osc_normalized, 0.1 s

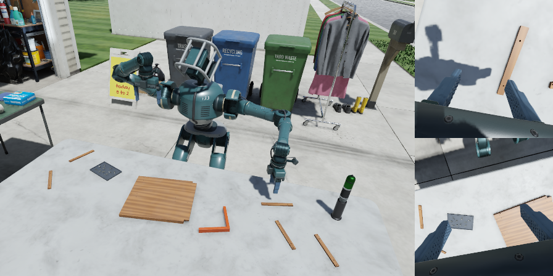R 377 -177 371, 0 0 -100, 0 100 0, 110. L 485 519 74, 0 0 -100, 96 28 0, 70. Base. Camera 1564 448 930, -83 -21 -51, -27 96 4

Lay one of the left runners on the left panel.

[0.000, 0.000, 0.000, 0.000, 0.000, 0.000, -1.00, 0.000, 0.000, 0.000, 0.000, 0.000, 0.000, -0.27, 0.120, 0.005, -0.002]
